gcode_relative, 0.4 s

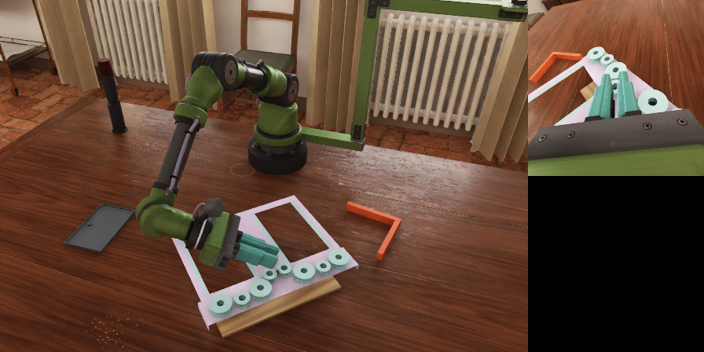R 480 154 877, -24 89 -37, 97 24 -5, 11. Camera 1028 359 1478, -76 -30 -58, -35 93 -1

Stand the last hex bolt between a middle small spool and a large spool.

G91 G1 X-9.4 Y-70.8 Z1.1 A-13.9 B9.6 C-15.8 S20.1
